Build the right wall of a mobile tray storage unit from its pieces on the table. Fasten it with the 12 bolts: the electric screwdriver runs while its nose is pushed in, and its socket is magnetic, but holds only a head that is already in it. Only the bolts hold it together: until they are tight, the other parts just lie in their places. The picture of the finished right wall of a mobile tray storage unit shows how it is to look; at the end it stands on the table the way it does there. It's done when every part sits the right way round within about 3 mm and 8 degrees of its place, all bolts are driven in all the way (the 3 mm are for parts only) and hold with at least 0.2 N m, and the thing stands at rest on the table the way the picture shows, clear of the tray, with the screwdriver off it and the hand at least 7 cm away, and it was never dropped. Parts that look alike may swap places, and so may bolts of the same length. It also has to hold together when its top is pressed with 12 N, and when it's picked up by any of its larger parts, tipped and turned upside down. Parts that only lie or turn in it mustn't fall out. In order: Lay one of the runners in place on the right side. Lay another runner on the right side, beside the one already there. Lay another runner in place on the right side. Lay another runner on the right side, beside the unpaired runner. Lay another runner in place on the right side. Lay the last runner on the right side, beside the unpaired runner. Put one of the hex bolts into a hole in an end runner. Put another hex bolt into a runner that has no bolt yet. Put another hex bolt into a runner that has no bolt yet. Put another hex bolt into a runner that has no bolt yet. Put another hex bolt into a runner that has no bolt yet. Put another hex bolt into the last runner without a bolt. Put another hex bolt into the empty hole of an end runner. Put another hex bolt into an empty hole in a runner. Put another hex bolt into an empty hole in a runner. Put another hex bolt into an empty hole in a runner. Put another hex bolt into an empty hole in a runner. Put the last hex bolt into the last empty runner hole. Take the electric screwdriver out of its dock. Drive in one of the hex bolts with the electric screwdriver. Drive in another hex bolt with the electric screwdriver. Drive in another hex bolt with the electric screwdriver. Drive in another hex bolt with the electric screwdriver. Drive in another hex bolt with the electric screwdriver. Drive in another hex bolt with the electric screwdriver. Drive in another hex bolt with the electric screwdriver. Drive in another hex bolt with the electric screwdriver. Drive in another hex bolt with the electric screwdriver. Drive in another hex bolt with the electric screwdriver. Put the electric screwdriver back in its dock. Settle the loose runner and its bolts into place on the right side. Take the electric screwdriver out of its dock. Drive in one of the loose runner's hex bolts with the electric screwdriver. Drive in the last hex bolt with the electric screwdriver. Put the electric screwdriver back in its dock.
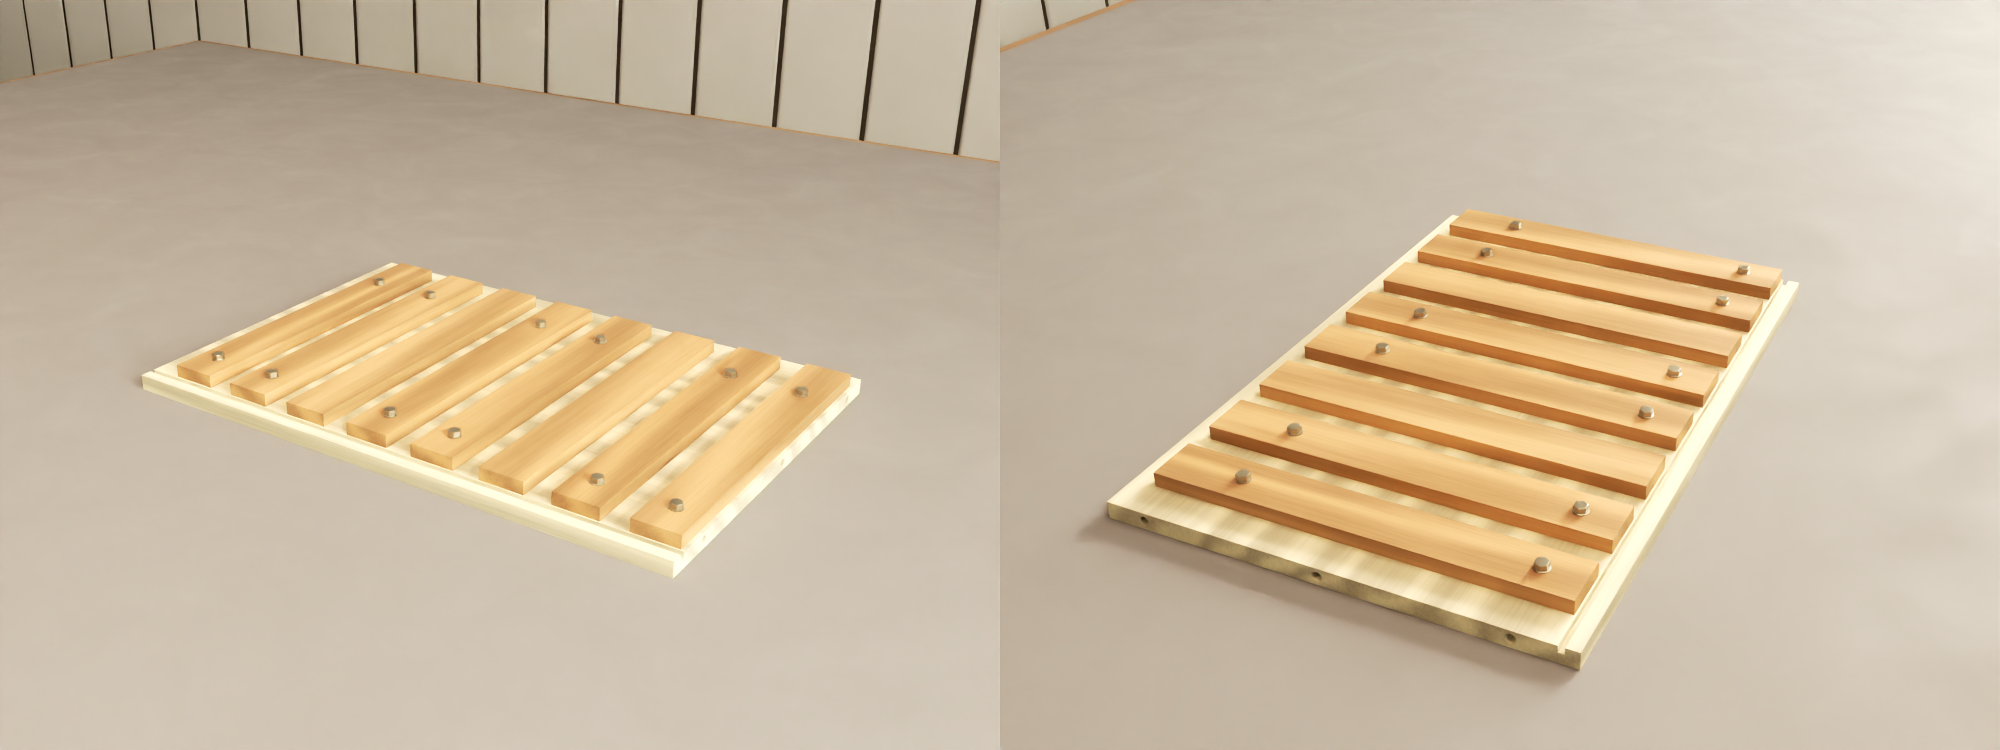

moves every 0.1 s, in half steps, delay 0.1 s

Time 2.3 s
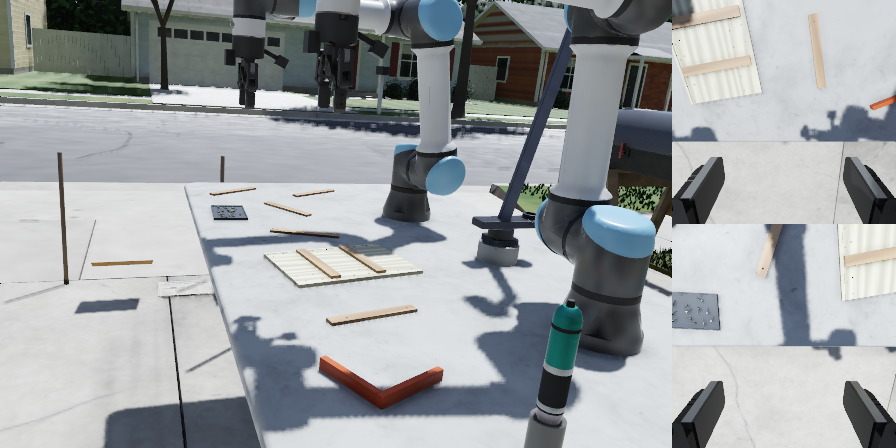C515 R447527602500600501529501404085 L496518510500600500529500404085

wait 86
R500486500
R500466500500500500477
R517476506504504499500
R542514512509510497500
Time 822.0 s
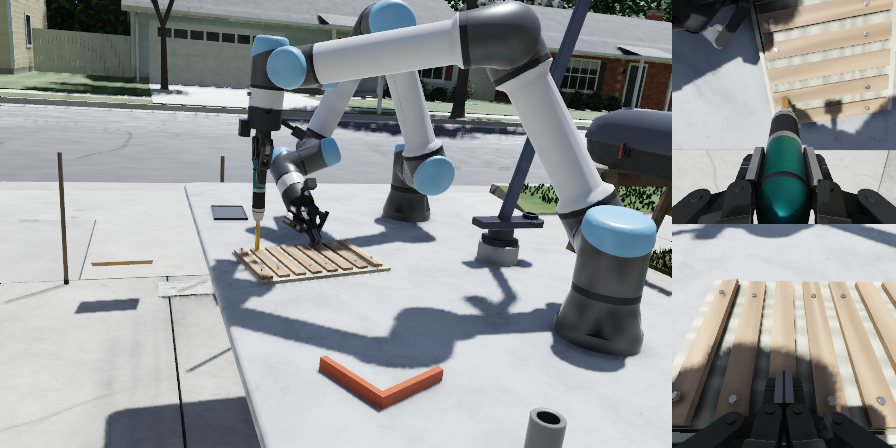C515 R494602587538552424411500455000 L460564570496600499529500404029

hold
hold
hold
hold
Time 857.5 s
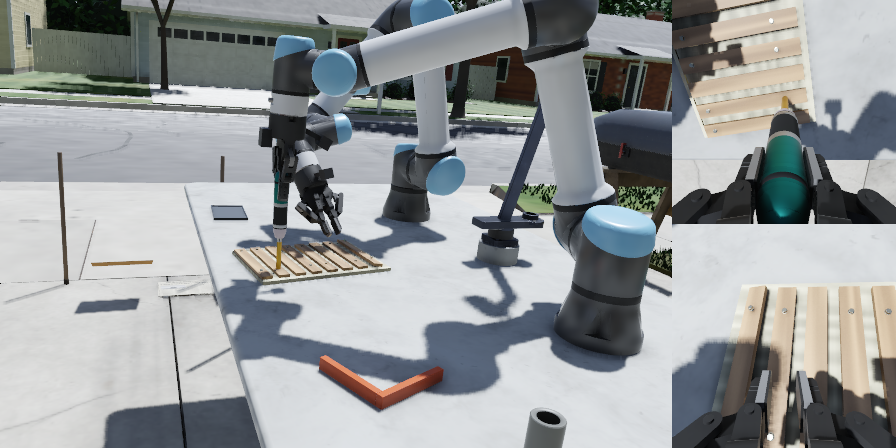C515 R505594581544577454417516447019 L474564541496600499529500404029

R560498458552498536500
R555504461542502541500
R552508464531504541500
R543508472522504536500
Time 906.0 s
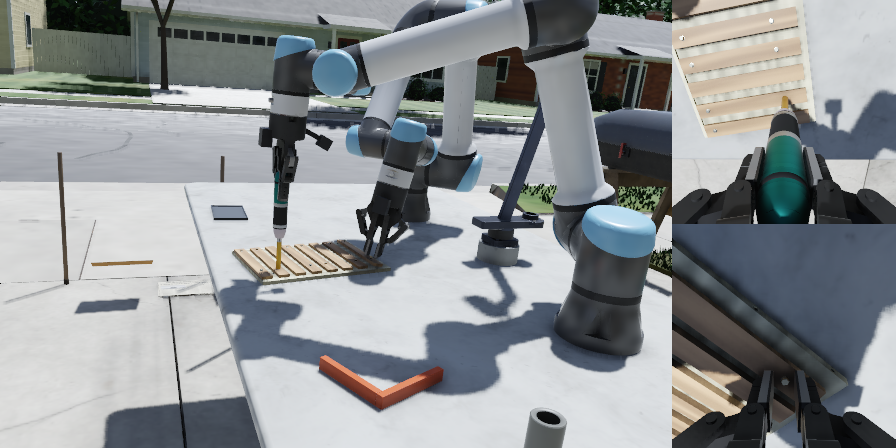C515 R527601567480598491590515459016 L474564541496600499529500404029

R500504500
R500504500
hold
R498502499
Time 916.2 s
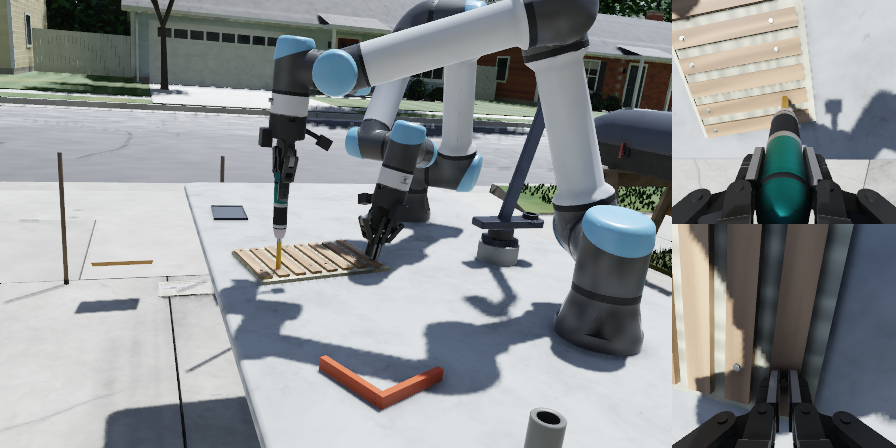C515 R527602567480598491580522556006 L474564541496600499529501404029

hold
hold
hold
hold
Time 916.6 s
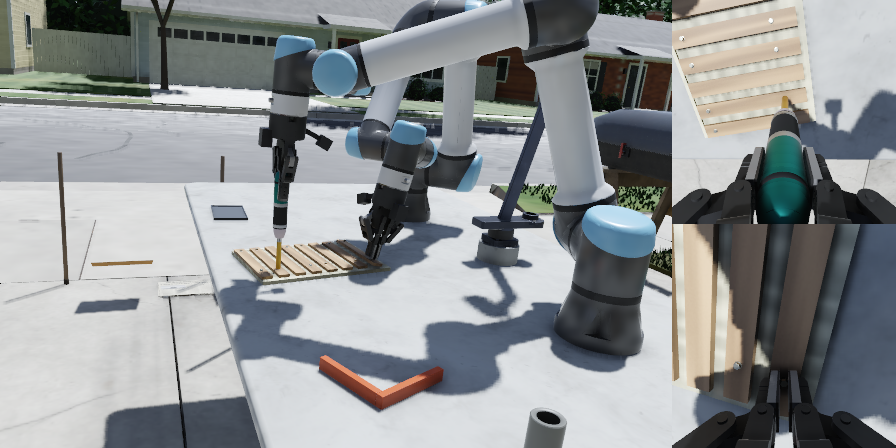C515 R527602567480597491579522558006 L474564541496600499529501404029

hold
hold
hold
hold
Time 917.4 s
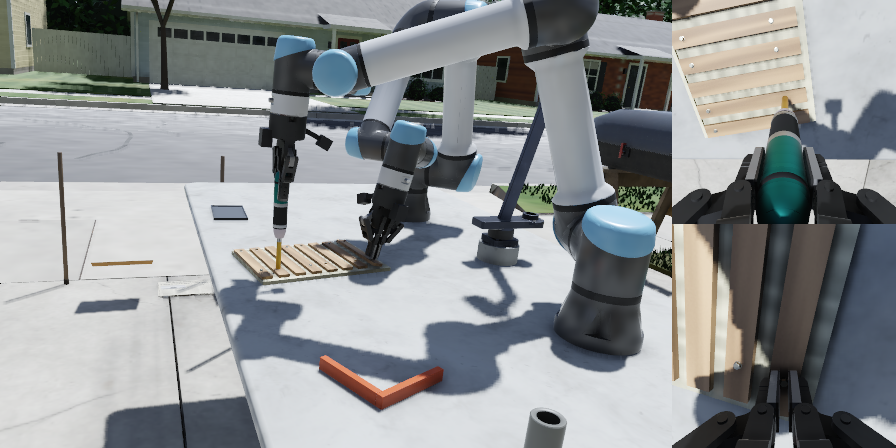C515 R527602567480597491579522558006 L474564541496600499529501404029

hold
hold
hold
hold
hold
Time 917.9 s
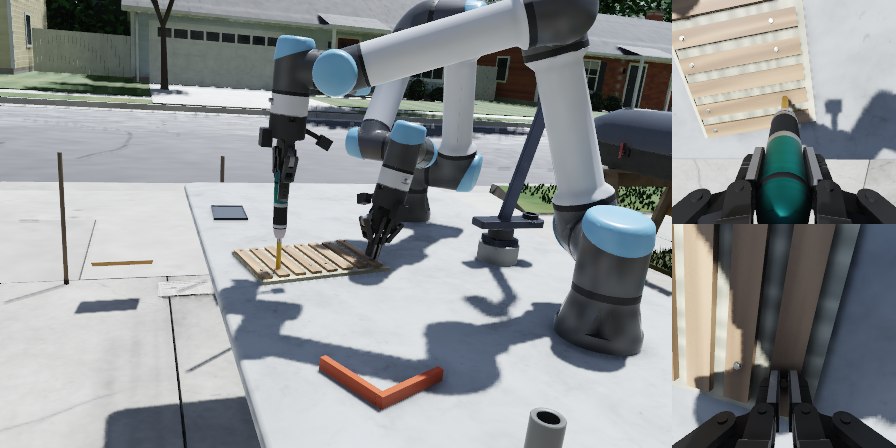C515 R527602567480597491579522558006 L474564541496600499529501404029

hold
hold
hold
hold
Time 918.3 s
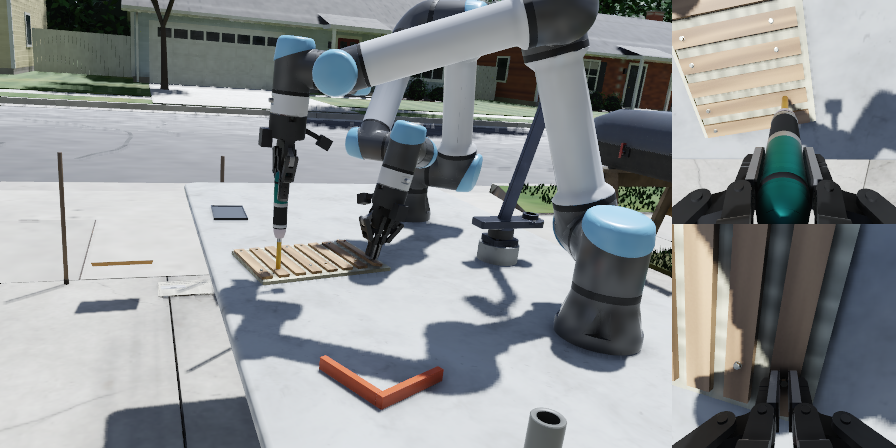C515 R527602567479597491579522558006 L474564541496600499529501404029

hold
hold
hold
hold
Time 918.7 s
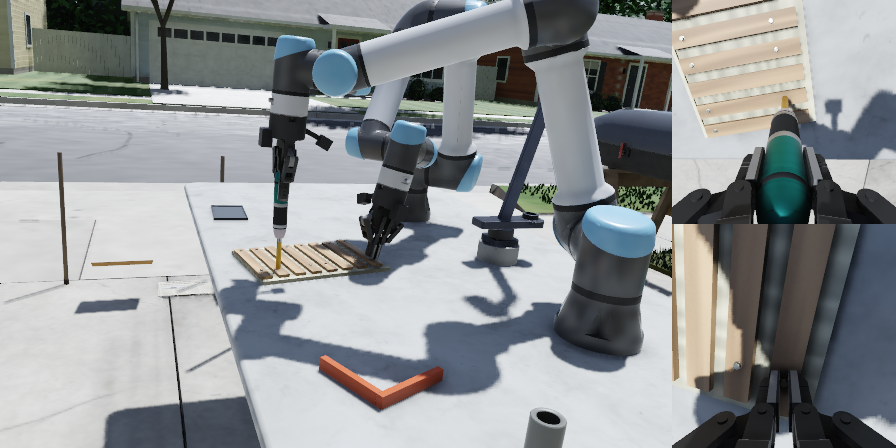C515 R527602567479597491579522558006 L474564541496600499529501404029

hold
hold
hold
hold
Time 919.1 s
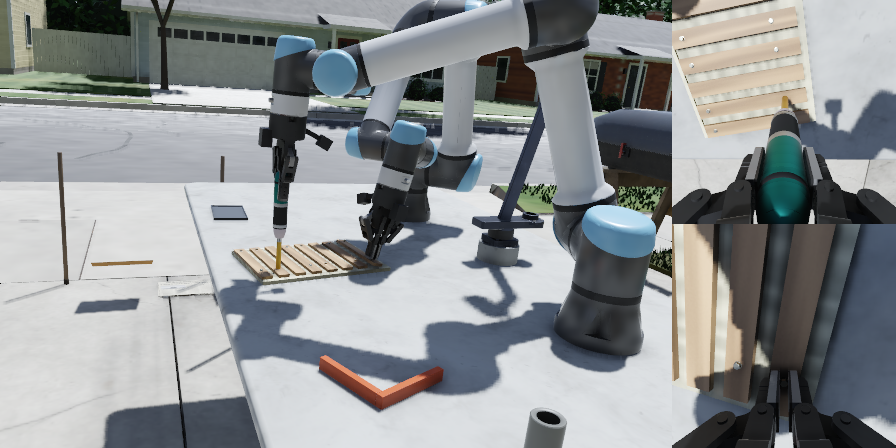C515 R527602567480597491579522558006 L474564541496600499529501404029

hold
hold
hold
hold
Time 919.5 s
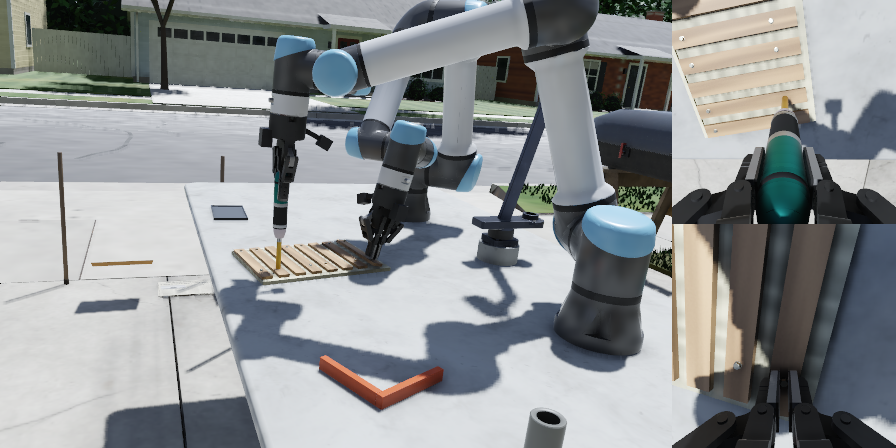C515 R527602567480597491579522558006 L474564541496600499529501404029

hold
hold
hold
hold
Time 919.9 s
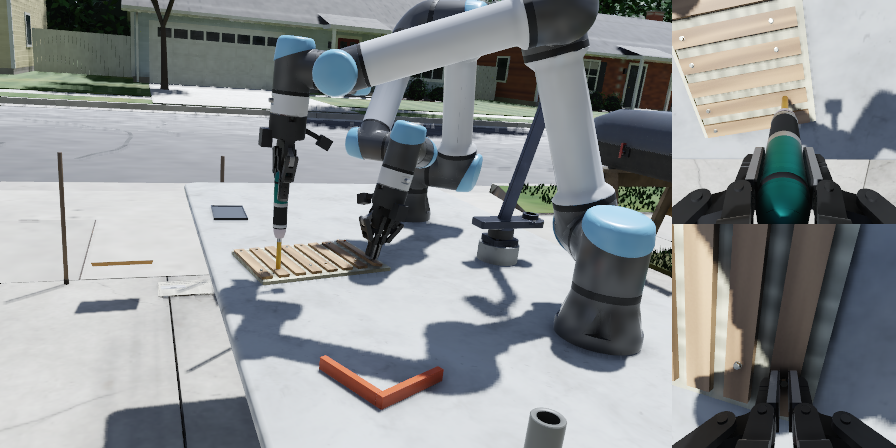C515 R527602567480597491579522558006 L474564541496600499529501404029

hold
hold
hold
hold
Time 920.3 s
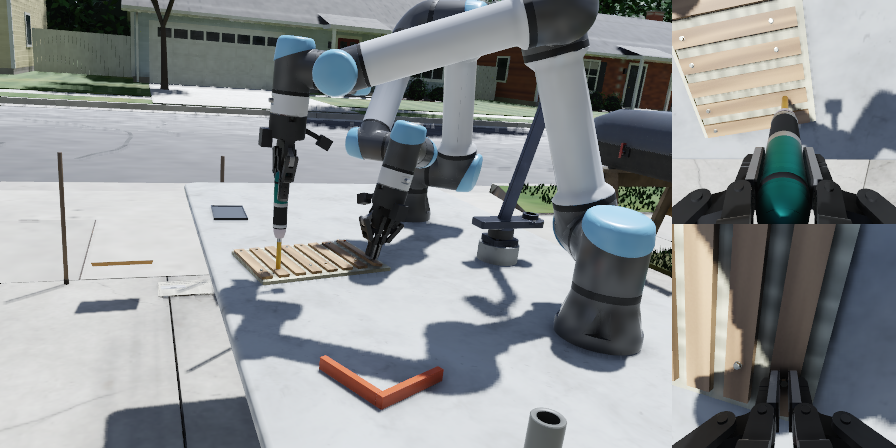C515 R527602567480597491579522558006 L474564541496600499529501404029

hold
hold
hold
R498498499500502500500
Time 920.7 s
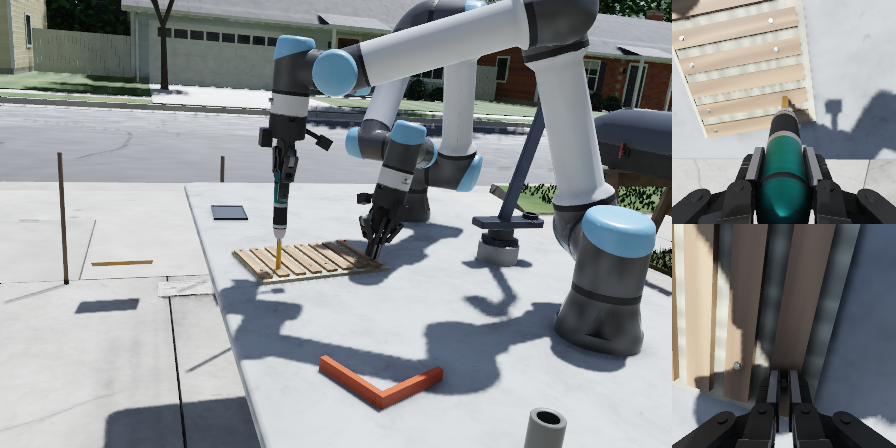C515 R527602567480597491579522558006 L474564541496600499529501404029

R498498499498510499500
R500498500496518499500
R500496500494524498500
R500496500494526498500
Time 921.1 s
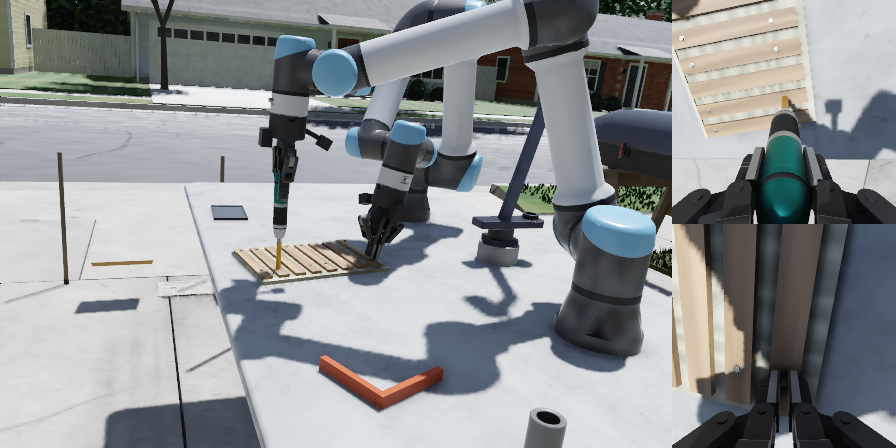C515 R527602567480598491584522550006 L474564541496600499529501404029

R500496500494528498500
R500496500496520499500
R500496500500498500500
R500496500503480503500
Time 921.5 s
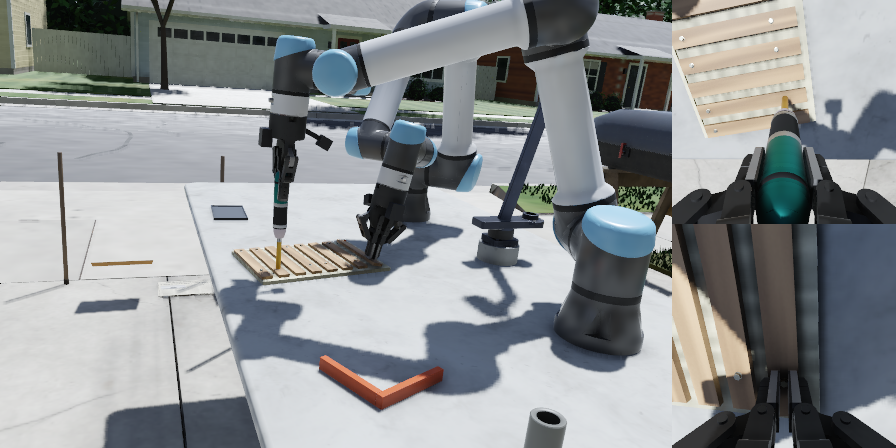C515 R527602567480598491590522536006 L474564541496600499529501404029

R500494500505474504500
R500494500507472504500
R500496500507472504500
R500498500505472504500
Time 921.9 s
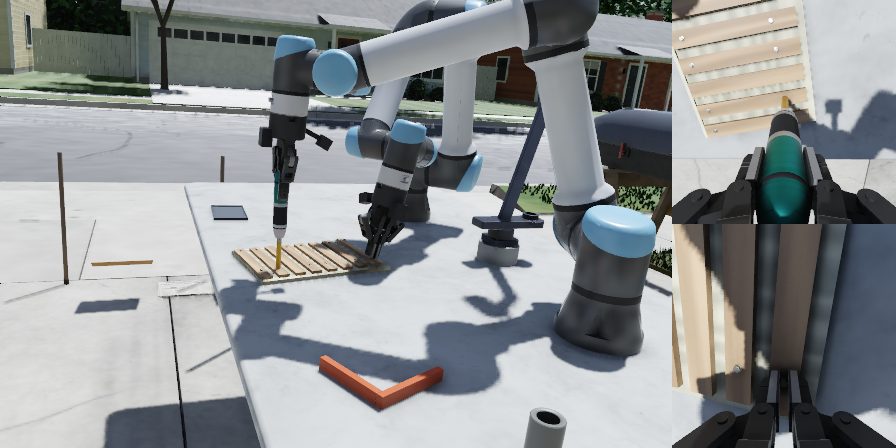C515 R527602567480597491581522554006 L474564541496600499529501404029

R500496500505472504500
R500496500505472504500
R500496500507472504500
R500496500505476504500
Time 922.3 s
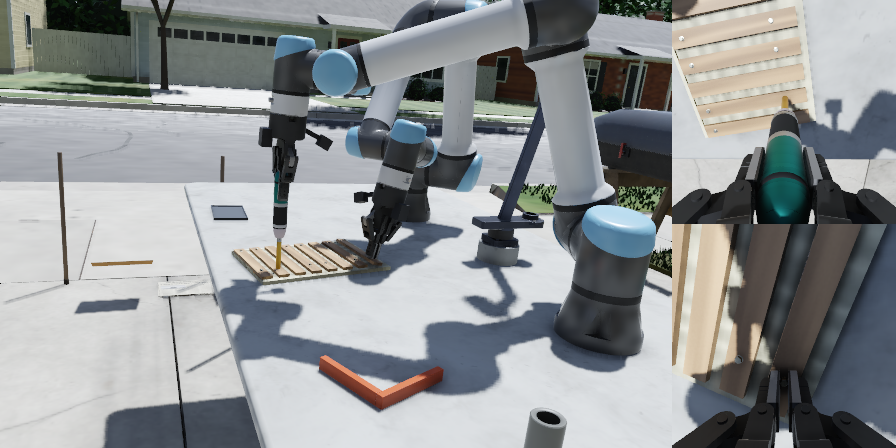C515 R527602567480597491568521570006 L474564541496600499529501404029

hold
R500498500502496501500
hold
hold
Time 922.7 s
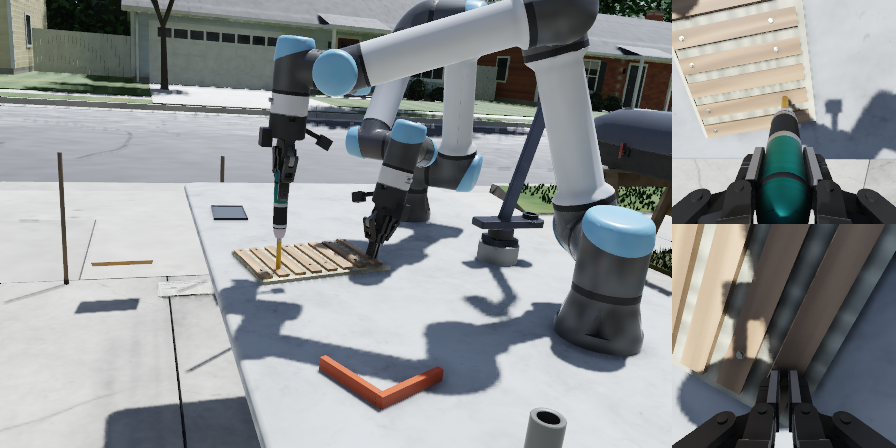C515 R527602567480598491562520576006 L474564541496600499529501404029

hold
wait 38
R500498500
R498500499
hold
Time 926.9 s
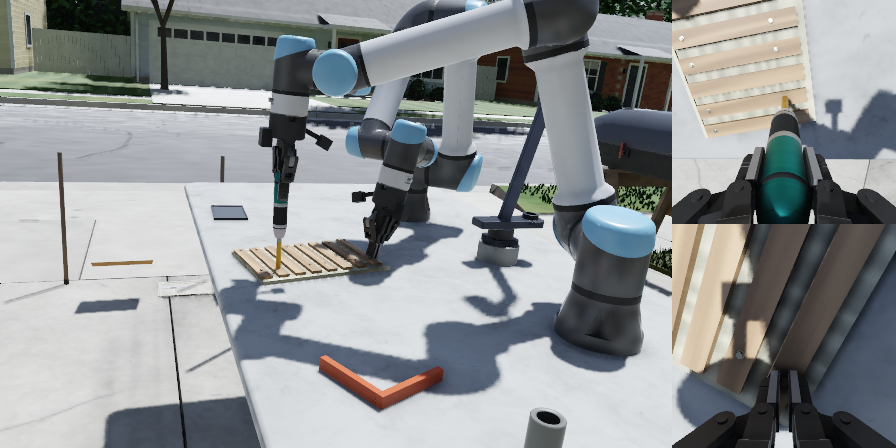C515 R527602567480597491562520576006 L474564541496600499529501404029

hold
R498498499
hold
hold
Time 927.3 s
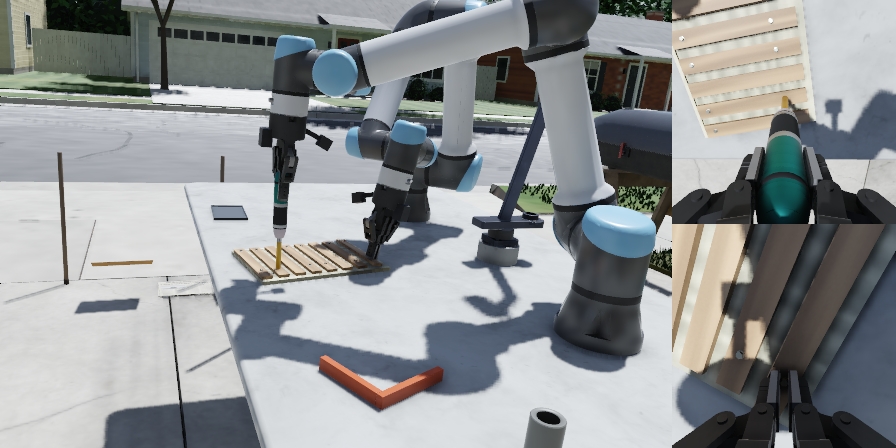C515 R527602567480598491562520576006 L474564541496600499529501404029

R498498499500500500515
R498498499500500500513
R501500503500500500500
hold
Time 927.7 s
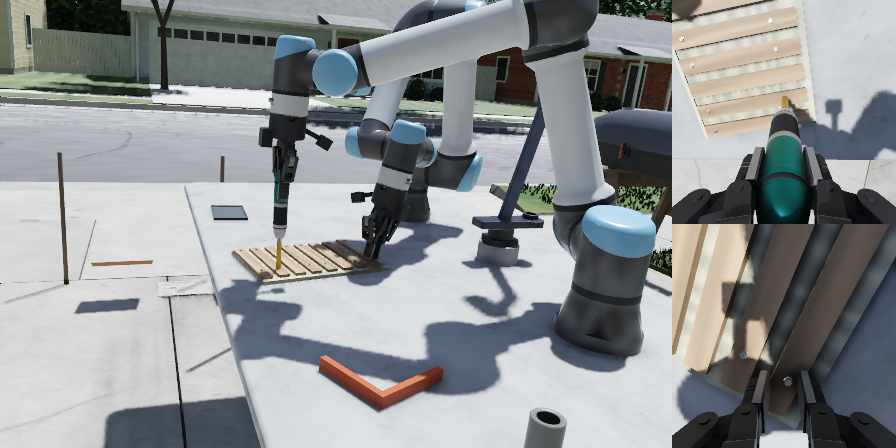C515 R527602566479597491562520576018 L474564541496600499529501404029

hold
hold
hold
hold
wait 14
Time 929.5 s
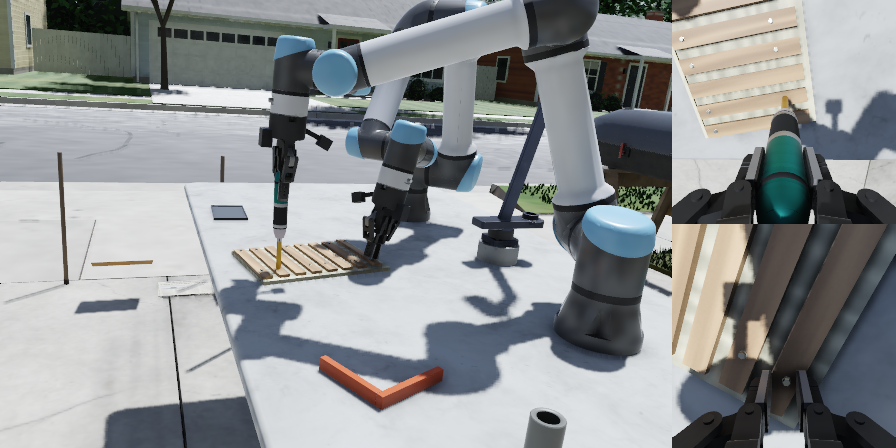C515 R527602567479597491562520576019 L474564541496600499529501404029

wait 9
R500498500501502498535
R498490499502508494500
R495486496501516490500
R489492494502524486500
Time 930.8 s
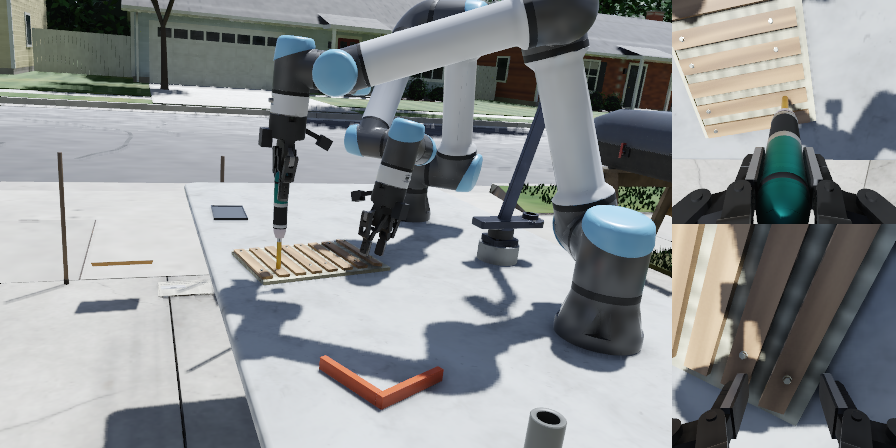C515 R527601566482598493566518573054 L474564541496600500529501404029

R485498495506530481500
R485500495506532481500
R485500495506530483500
R489502496505524485500
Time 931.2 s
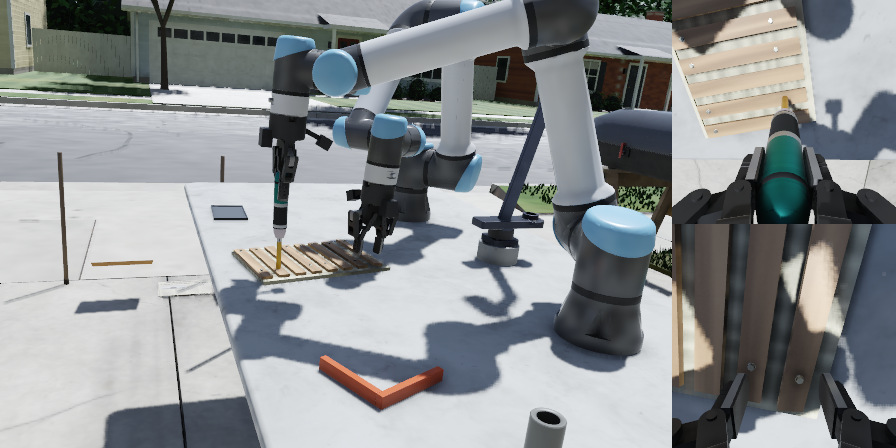C515 R524600565493600499582506557054 L474564541496600499529501404029

R490502497504518489500
R494500498502512492500
R496502499502508494500
R497504497
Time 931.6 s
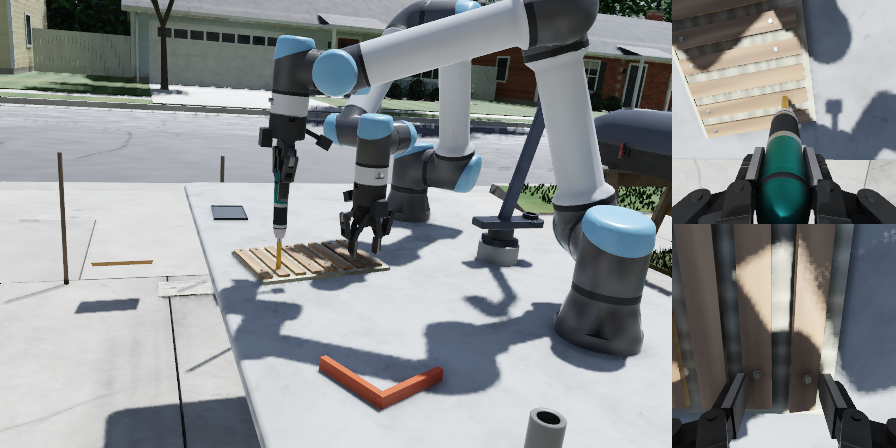C515 R522601565501600502589498546054 L474564541496600500529501404029

R498504499501502498500
R500504500
R500504500
hold
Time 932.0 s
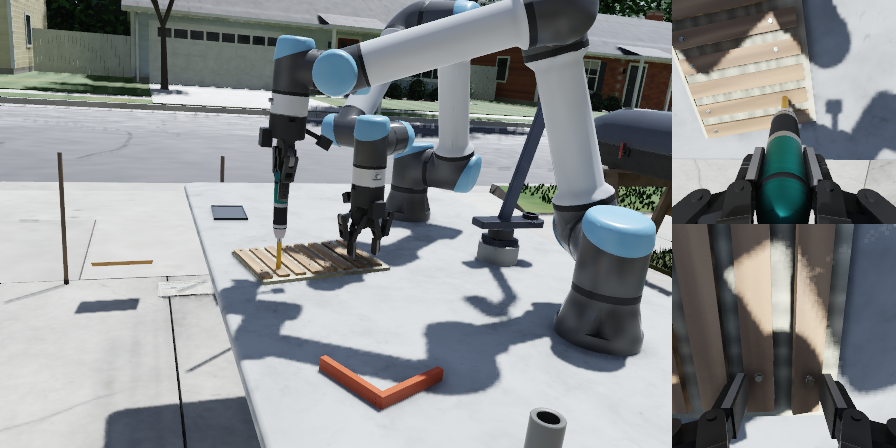C515 R522601565502600502589497545054 L474564541496600500529501404029

hold
hold
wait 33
R500504500
R500506500
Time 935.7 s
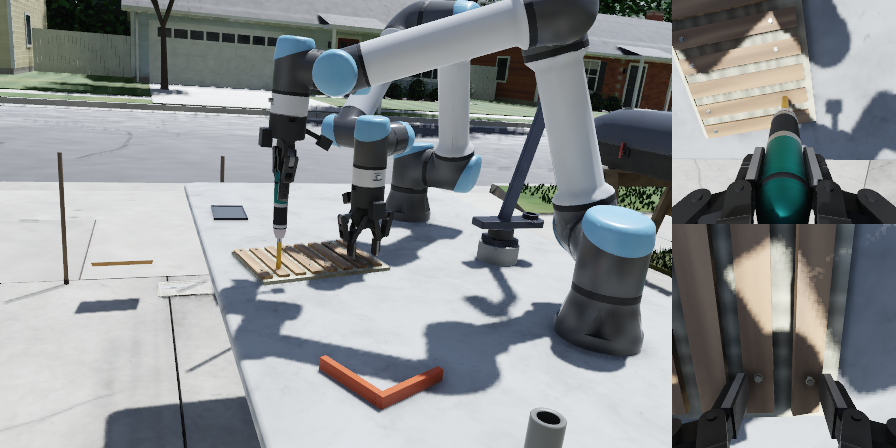C515 R522602565502600502589497545054 L474564541496600500529501404029

R500508500
hold
R500504500
hold
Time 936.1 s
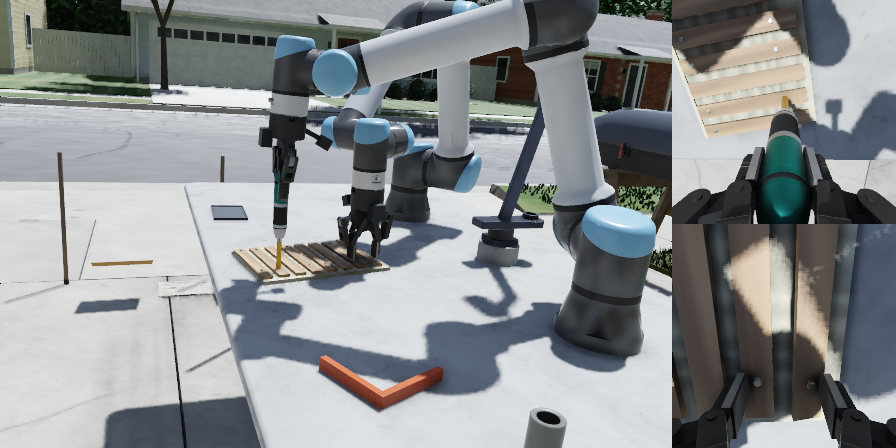C515 R522603565502600502589497545054 L474564541496600499529501404029

R500502500
R500502500
hold
hold
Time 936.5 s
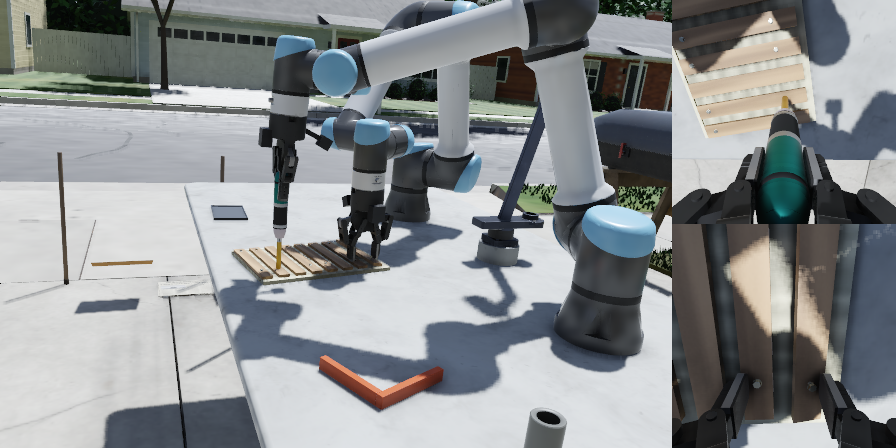C515 R522604565502600502589497545054 L474564541496600500529501404029

hold
hold
hold
hold
R500500500500500500491
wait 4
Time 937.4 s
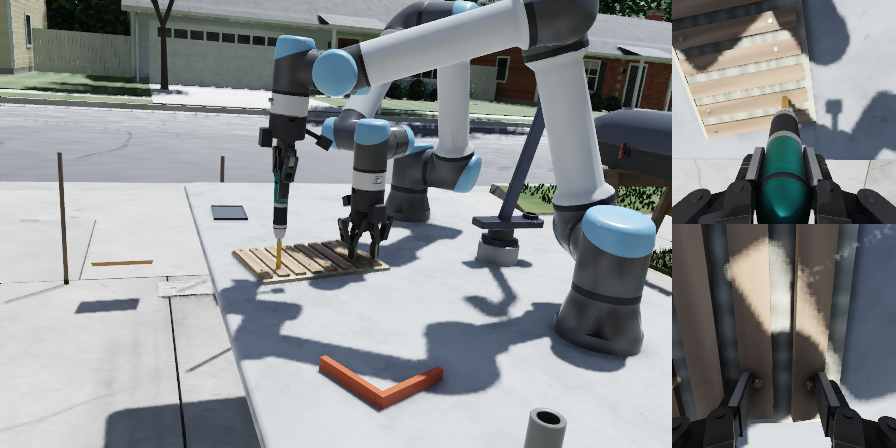C515 R522603565502600502589497545047 L474564541496600500529501404029

hold
hold
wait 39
R500502500500500500494
hold
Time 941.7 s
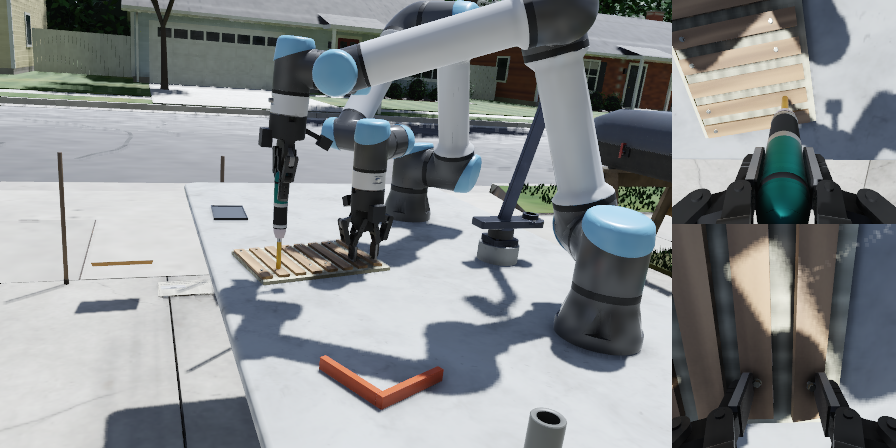C515 R522603565502600502589497545047 L474564541496600500529501404029

hold
R500502500500500500505
hold
hold
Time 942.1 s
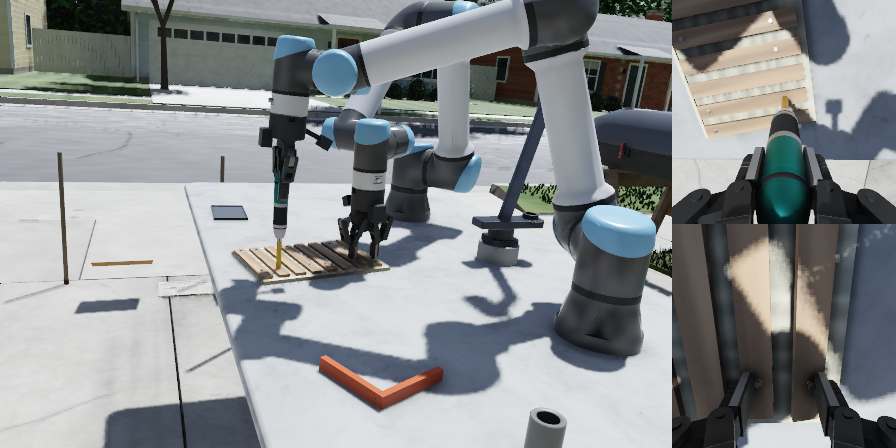C515 R522603565502600502589498545047 L474564541496600500529501404029

hold
hold
hold
hold
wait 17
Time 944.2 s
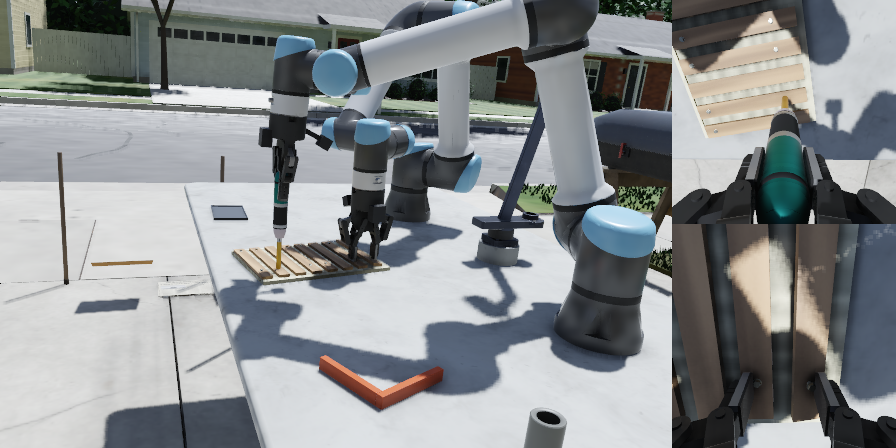C515 R522603565502600502589498545047 L474564541496600500529501404029

hold
hold
hold
hold
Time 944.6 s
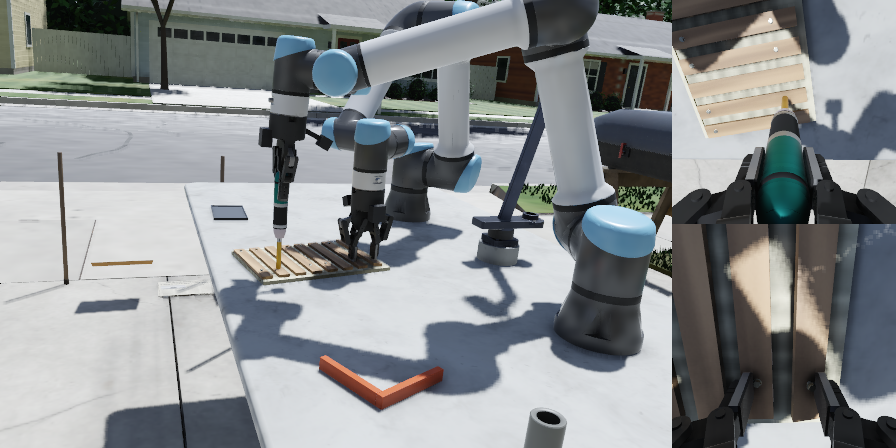C515 R522603565502600502589498545047 L474564541496600500529501404029

hold
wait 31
R500502500502500501490
hold
hold
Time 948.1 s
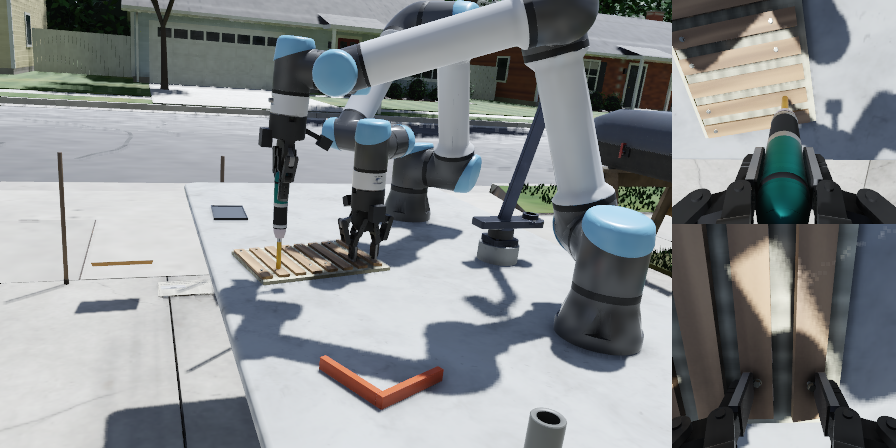C515 R522603565501600502589498545046 L474564541496600500529501404029

R500502500501500498500
hold
hold
hold
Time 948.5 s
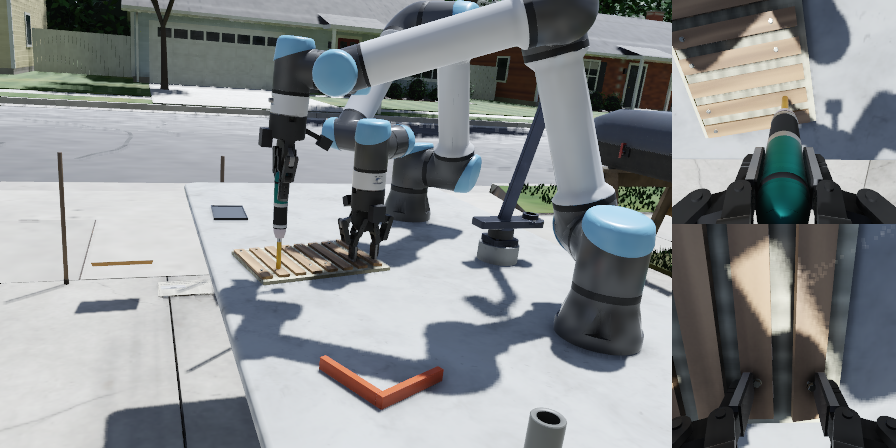C515 R522603565501600502589498545046 L474564541496600500529501404029

hold
hold
hold
hold
